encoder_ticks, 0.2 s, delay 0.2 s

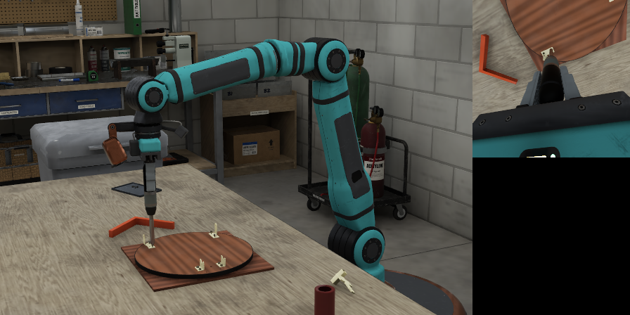R joints -8 9 91 1 80 18, 742 102 185, 1 0 -100, 17 98 1, 31. Camera 1220 1724 644, -39 -89 -23, -91 41 -2
1952,2149,3082,2054,2959,2257,31

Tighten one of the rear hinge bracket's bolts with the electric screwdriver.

1952,2151,3084,2054,2955,2258,0
